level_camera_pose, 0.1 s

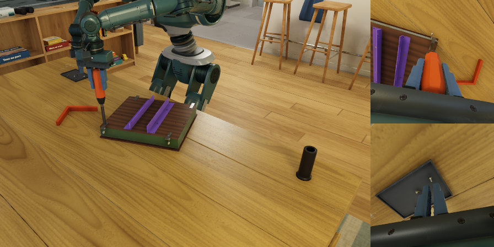R -546 620 1534, -6 100 -4, 50 -1 -86, 7. L -296 449 978, 0 100 0, -98 0 21, 30. Base. Camera 661, 0 52 85, 100 0 0
R364655634494600496550499414007 L426612494500600500402500521030 B500500500

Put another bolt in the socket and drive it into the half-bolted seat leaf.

R363659634499600500549500413008 L426613494500600500402500521001
